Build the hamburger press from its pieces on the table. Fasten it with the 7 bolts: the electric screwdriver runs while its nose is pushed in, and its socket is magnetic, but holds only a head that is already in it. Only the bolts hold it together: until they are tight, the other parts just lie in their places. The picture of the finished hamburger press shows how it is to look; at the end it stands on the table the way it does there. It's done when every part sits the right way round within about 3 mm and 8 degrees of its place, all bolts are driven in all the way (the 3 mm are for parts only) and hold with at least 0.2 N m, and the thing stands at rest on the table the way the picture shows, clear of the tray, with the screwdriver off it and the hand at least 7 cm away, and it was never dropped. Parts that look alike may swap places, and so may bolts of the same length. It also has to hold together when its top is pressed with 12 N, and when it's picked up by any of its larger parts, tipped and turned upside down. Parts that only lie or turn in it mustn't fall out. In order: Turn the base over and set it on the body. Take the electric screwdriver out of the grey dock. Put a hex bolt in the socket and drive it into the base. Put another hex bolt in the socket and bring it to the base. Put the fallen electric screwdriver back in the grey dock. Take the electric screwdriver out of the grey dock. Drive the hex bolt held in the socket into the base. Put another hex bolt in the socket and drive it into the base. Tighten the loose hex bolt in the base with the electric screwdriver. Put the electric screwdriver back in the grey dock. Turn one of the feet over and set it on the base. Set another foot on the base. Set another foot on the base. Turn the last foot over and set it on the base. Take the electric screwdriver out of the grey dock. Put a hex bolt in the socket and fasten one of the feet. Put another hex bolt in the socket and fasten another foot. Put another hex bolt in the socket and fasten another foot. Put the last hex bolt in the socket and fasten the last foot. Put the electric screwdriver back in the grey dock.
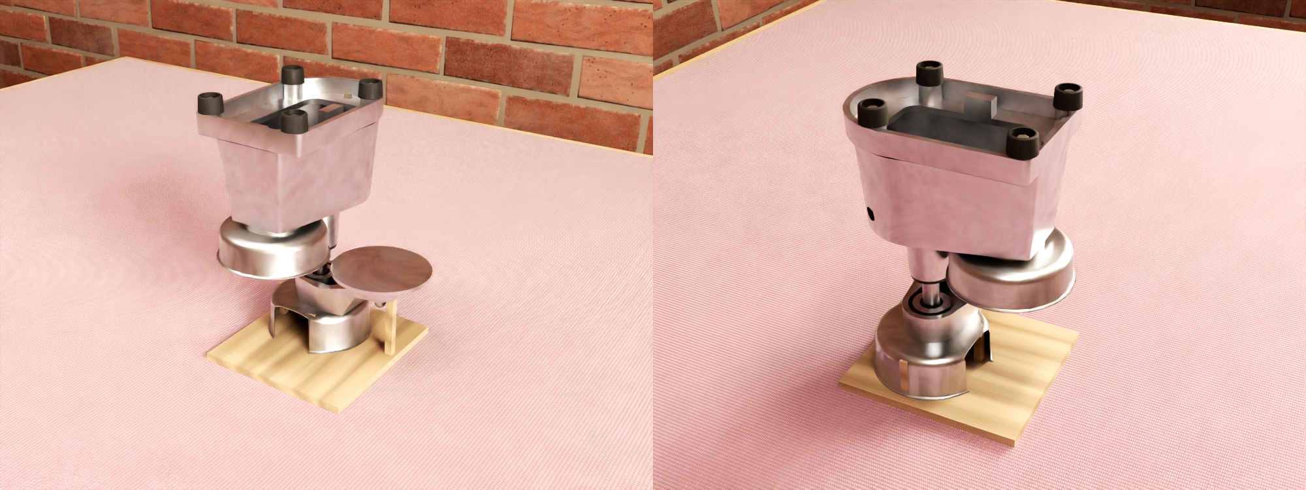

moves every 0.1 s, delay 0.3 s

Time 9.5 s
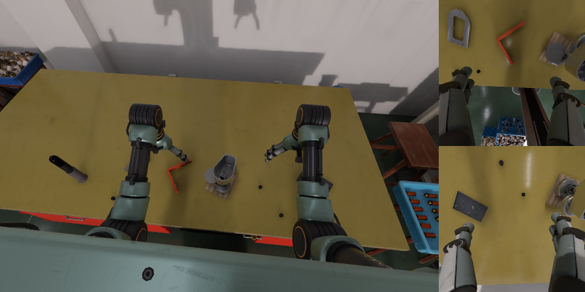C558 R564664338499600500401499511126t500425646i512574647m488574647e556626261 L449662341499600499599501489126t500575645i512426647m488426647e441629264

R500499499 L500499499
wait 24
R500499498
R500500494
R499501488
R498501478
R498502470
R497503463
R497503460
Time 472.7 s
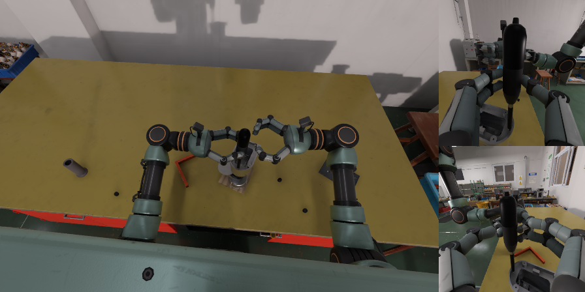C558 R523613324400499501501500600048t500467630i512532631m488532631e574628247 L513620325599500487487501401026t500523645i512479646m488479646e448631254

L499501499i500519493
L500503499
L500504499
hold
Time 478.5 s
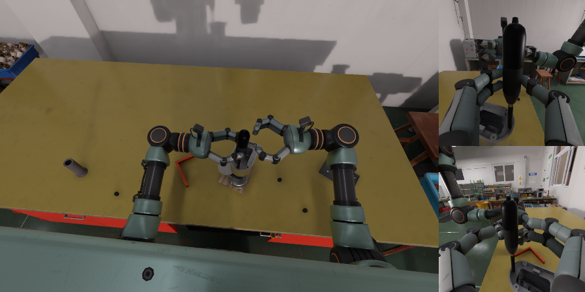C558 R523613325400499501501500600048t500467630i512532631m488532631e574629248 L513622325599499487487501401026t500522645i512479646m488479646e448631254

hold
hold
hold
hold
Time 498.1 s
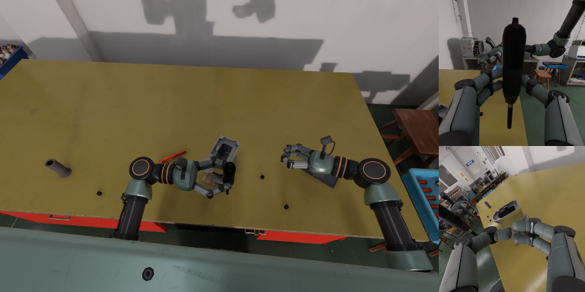C558 R551640329420534549560549563000t500494623i512507625m488508625e601619220 L503629305600499491491501400026t500522645i512479646m488479646e437631231

R534531504476524492500t500493506
R535531505476525492500
R534531506476525492500
R534532506475525492500
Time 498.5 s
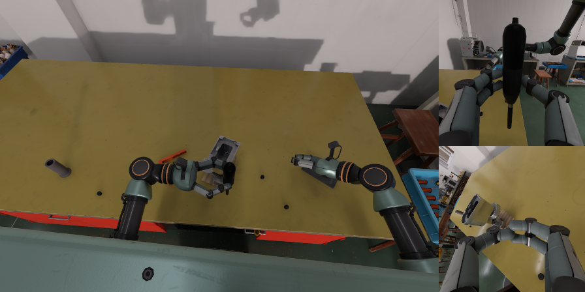C558 R566655331443560556580556520000t500493626i512506628m488506628e603618219 L503629305600499490490501400026t500522645i512479646m488479646e437631231

R533531506476524492500m500501500
R535531507476524492500
R536532507476525492500
R536533508475525491500
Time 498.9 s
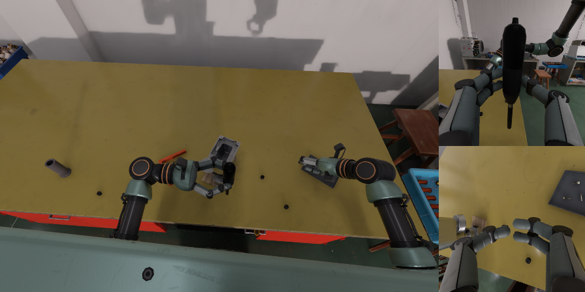C558 R581669334469583546584547473004t500489630i512510631m488509631e597622229 L503629305600499490490501400026t500522645i512479646m488479646e437631231

R533532508476523492500
R527527507479520493500
R521521505484516494500
R516515503488512495500
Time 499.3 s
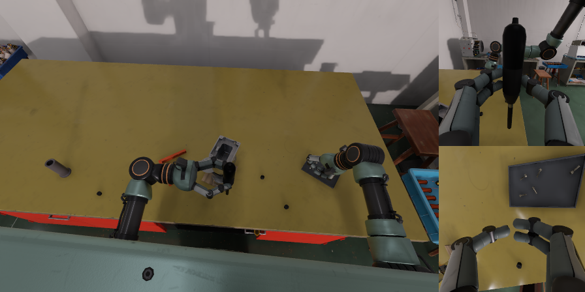C558 R597684337490597522571522433004t500489630i512510631m488510631e589624248 L503629305600499490490501400026t500522645i512479646m488479646e437631231

R509508501493506497500
hold
R500500499500501499500
hold
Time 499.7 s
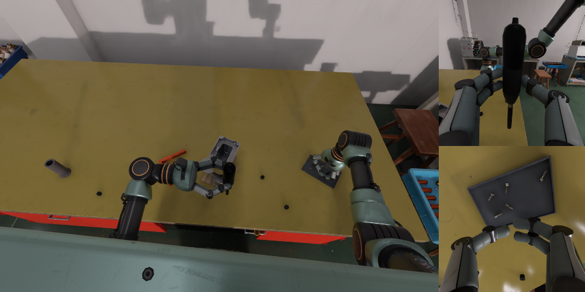C558 R606693338499600501556501417004t500489630i512510631m488510631e587620261 L503629304600499490490501400026t500522645i512479646m488479646e437631231

R499499499500500500500
hold
hold
hold
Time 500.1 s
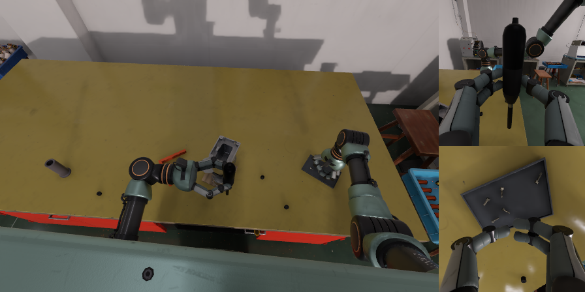C558 R607693338500600500555500417004t500489630i512510631m488510631e586620262 L503629304600499490490501400026t500522645i512479646m488479646e437631231

hold
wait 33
R500501500
R500504501
R501508504500499500500
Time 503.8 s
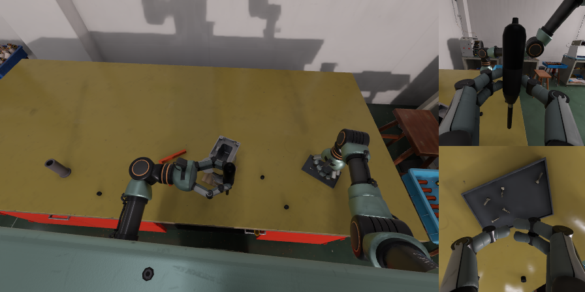C558 R607693339500600500555500417004t500489630i512510631m488510631e586620262 L503629304600499490490501400026t500522645i512479646m488479646e437631231

R502512505501498500500
R502513505501498499500
R501513503
R501509502500499500500
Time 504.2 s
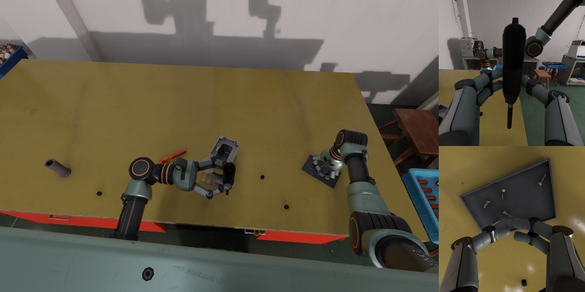C558 R608697340500600500557500418004t500489630i512510631m488510631e586618265 L503629304600499490490501400026t500522645i512479646m488479646e437631231

R500506500
R500502500
R499500499
hold
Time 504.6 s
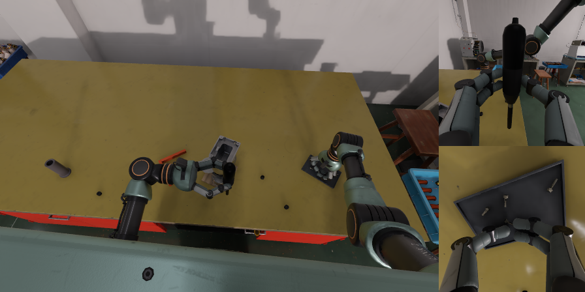C558 R608702341500600500558500418004t500489630i512510631m488510631e585617269 L503629304600499490490501400026t500522645i512479646m488479646e437631231

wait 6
Rt500505500i500496500m500496500
Ri500495500m500495500
Rt500505500i500495500m500495500
Rt500501499i500499499m500499499
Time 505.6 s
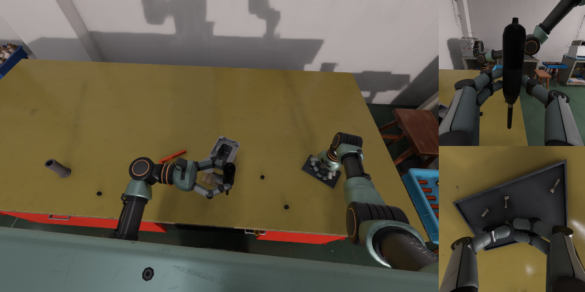C558 R608702341500600500558500418004t500489630i512510631m488510631e585617269 L503629304600499490490501400026t500522645i512479646m488479646e437631231

R500499499t500503498i500498499m500498499
Rt500505497i500496498m500497498
Rt500505497i500496498m500496498
Rt500503498i500497499m500498499
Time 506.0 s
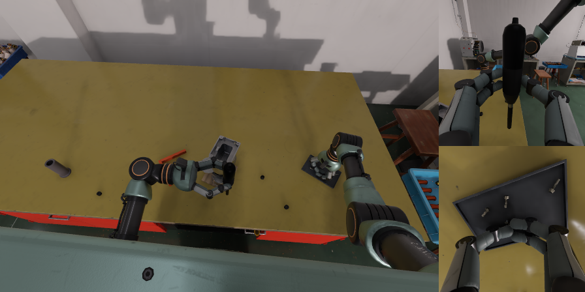C558 R608702341500600500558500418000t500493629i512506630m488506630e585617269 L503629304600499490490501400026t500522645i512479646m488479646e437631231

Rt500502499i500498499
hold
hold
hold
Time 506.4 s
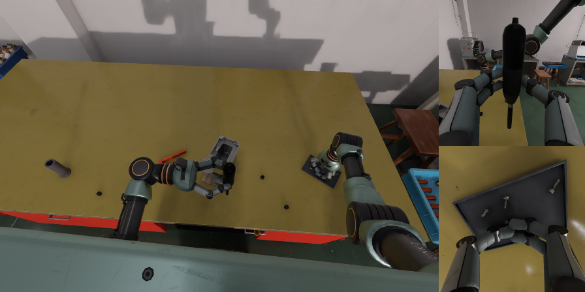C558 R608702341500600500558500418000t500495629i512504630m488504629e585617269 L503629304600499490490501400026t500522645i512479646m488479646e437631231

hold
R499497499
R499494499
R499490499
R500487499
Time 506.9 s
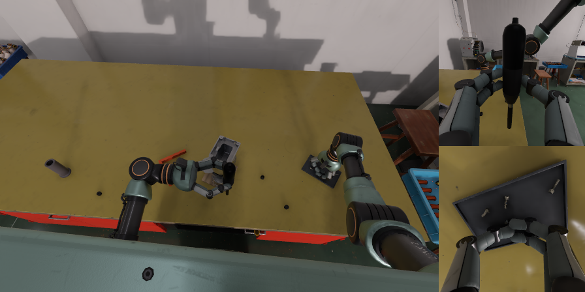C558 R608702341500600500558500418000t500495629i512504630m488504630e585617269 L503629304600499490490501400026t500522645i512479646m488479646e437631231

R500487499
R500490499
R500494499
hold
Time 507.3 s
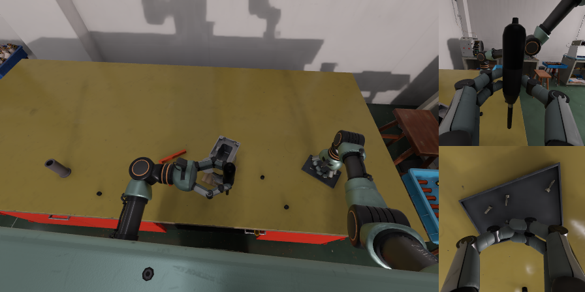C558 R608698341500600500558500418000t500495629i512504630m488504630e585618267 L503629304600499490490501400026t500522645i512479646m488479646e437631231

R499498499
hold
hold
hold
hold
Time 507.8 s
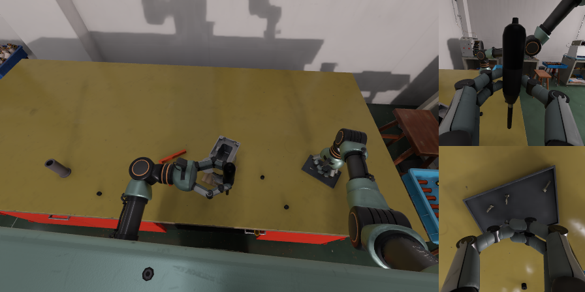C558 R608696341500600500558500418000t500495629i512504630m488504630e586618267 L503629304600499490490501400026t500522645i512479646m488479646e437631231

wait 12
R496498497502499500500
R490497494504498501500
R480495489508496503500
R471493486512494505500 L499498498
R462492482516493507500
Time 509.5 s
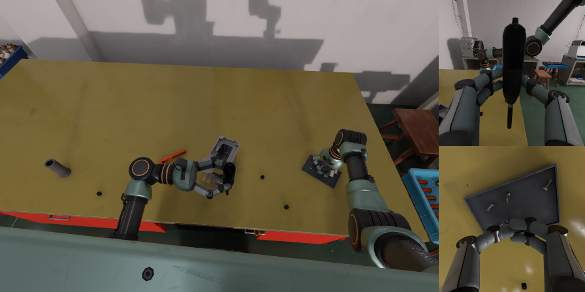C558 R606696340500600503559502419000t500495629i512504630m488504630e585620263 L503629304600499490490501400026t500522645i512479646m488479646e437631231

R457491480518491508500
R453491478519490509500
R452491478520490510500m500498499 L499498499
R453491479520490510500
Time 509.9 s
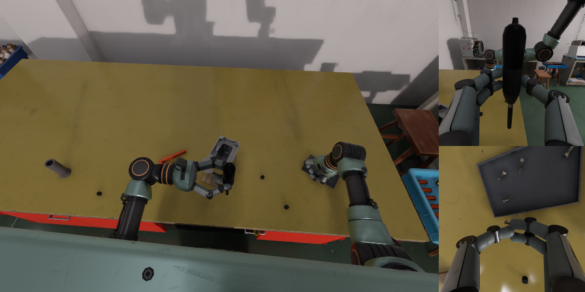C558 R592693335490597522566523428000t500495629i512504630m488504630e584627243 L503628304600499490490501400026t500522645i512479646m488479646e437631231

R454490479520490509500
R454491480520490509500 L500499498
R454492480519490509500
R453492479520490509500
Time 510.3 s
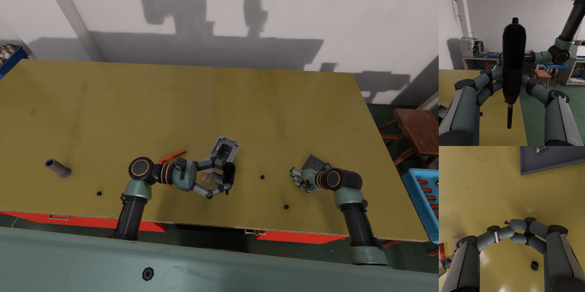C558 R572689327474585546570549448000t500495629i512504630m488504629e581628221 L503628304600499490490501400026t500522645i512479646m488479646e437631231

R454491480520490509500 L499498499
R453491479520490509500
R455490479519490509500i500498499
R454491479520490509500 L500498499
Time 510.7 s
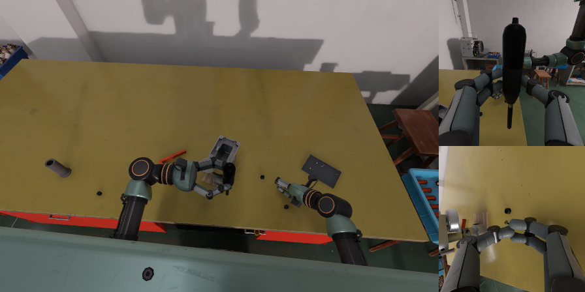C558 R552685320457565562568569475000t500495629i512504630m488504629e573627206 L503628304600499490490501400026t500522645i512479646m488479646e437631231

R454491481520490508500
R454491482520490508500 L502500499
R454491481520489509500i500498499 L504503499
R457491483519490508500 L507505499
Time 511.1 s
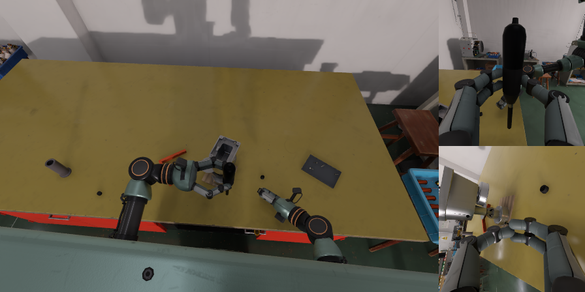C558 R533680312442541571561579504000t500495629i512504630m488504629e561625198 L503628304600499490490501400026t500522645i512479646m488479646e437631231

R463492485516492507500 L510507498
R473494489512494505500 L511509498
R480496492508495504500 L510511498
R489497496505497502500 L508510498
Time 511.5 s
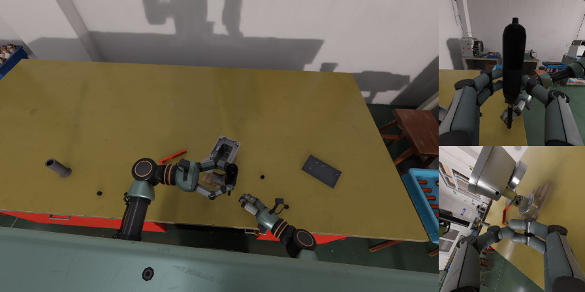C558 R515676305430516570551580532000t500495629i512504630m488504629e550625197 L506630304600499490490501400026t500522645i512479646m488479646e441631231

L505509498
L502507499
L500505499
L499502499
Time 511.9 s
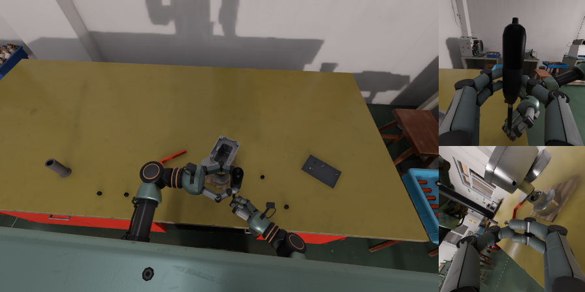C558 R509675303427508568546579540000t500495629i512504630m488504629e547625199 L509635303600499490490501400026t500522645i512479646m488479646e445631230

L499501499
L500500499
hold
hold
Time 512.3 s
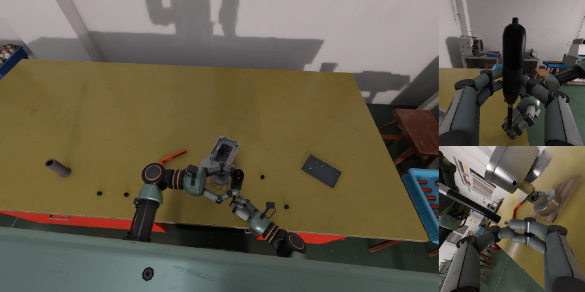C558 R510675303427508568546579540000t500495629i512504630m488504629e548625199 L509637303600499490490501400026t500522645i512479646m488479646e445631231

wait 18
R500497499506499495500
R500495499514498490500
R501495499515498489500
R501497500511499492500
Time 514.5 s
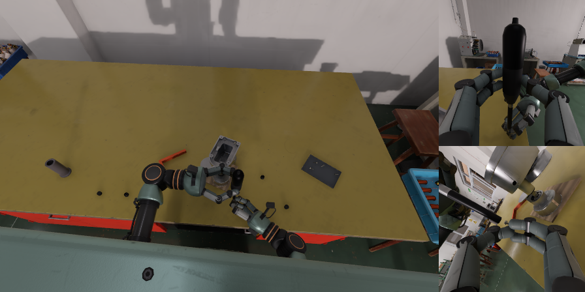C558 R510675303427508568547578541000t500495629i512504630m488504629e548625199 L509637303600499490490501400026t500522645i512479646m488479646e445631231

R501497500506500495500
R500496499502500499500
R499496498492500508500
R498497497482501517500
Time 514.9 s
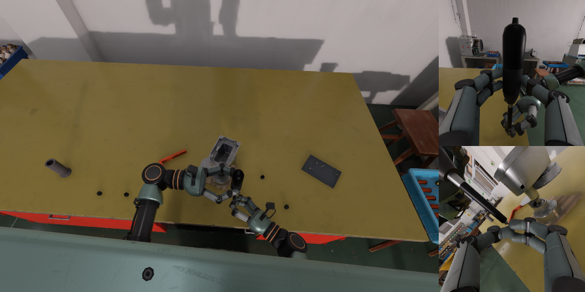C558 R510673303427506568556562555000t500495629i512504630m488504629e548625199 L509637303600499490490501400026t500522645i512479646m488479646e445631231

R499498498484501515500
R500499498494501506500
R500501499
R499503499
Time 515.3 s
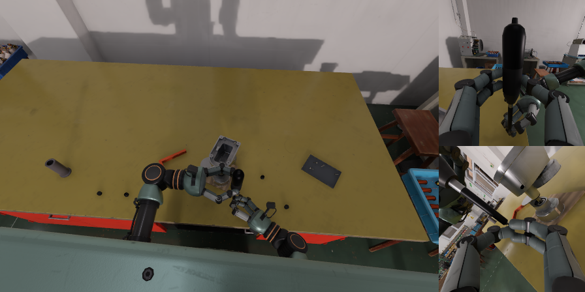C558 R509672303426506567546577544000t500495629i512504630m488504629e548625198 L509637303600499490490501400026t500522645i512479646m488479646e445631231

R499503499
hold
hold
hold
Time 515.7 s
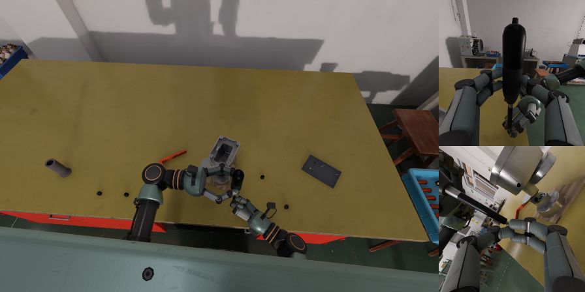C558 R509673303427505568544579542000t500495629i512504630m488504629e548625198 L509637303600499490490501400026t500522645i512479646m488479646e445631231

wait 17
R501499500505492497500
R502498503516475489500
R504497504519469486500
R504496503512481492500
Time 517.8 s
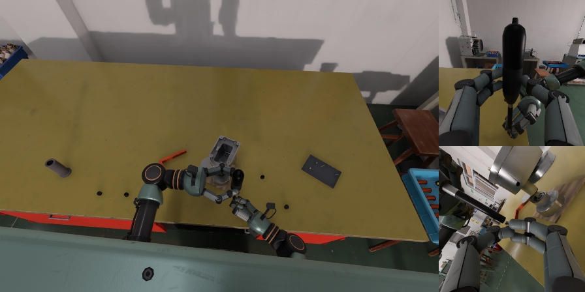C558 R509674302424505565544577546000t500495629i512504630m488504629e549626200 L509637304600499490490501400026t500522645i512479646m488479646e445631231

R501496500498494501500
R498496497483500508500
R498497496478501510500
Rm500498500 Lm500520493
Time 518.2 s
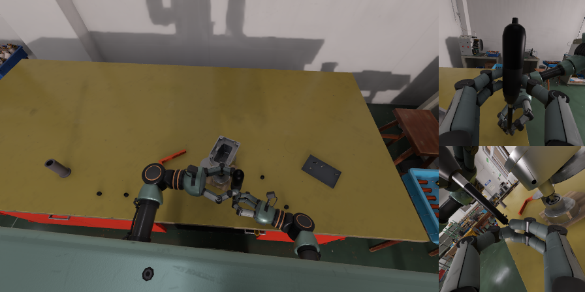C558 R510673302410505542535565568000t500495629i512504630m488504629e556629209 L509637303600499490490501400026t500522645i512479646m488479646e444631230

R500500500
R500503500m500498499
R500504499
Rm500498499
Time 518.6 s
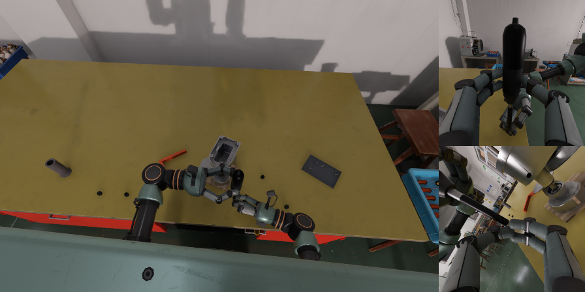C558 R510672302409505542529579553000t500495629i512504630m488504630e557629210 L509637303600499490490501400026t500522645i512479646m488479646e445631231

hold
hold
hold
hold
Rt500500499i500500499m500500499
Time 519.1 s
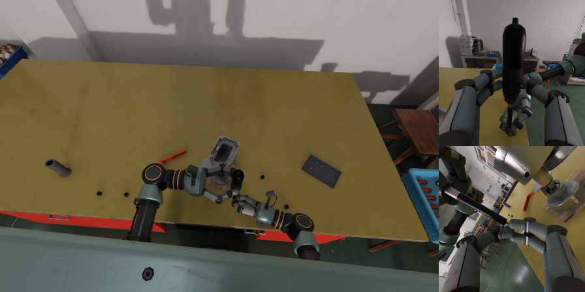C558 R510673302409505542529579553000t500495629i512504630m488504630e557630210 L509637303600499490490501400026t500522645i512479646m488479646e445631230

Rt500495500i500505500m500505500
Rt500491501i500510501m500509501
Rt500491502i500510501m500509501
Rt500494501
Rt500497500i500503500
hold
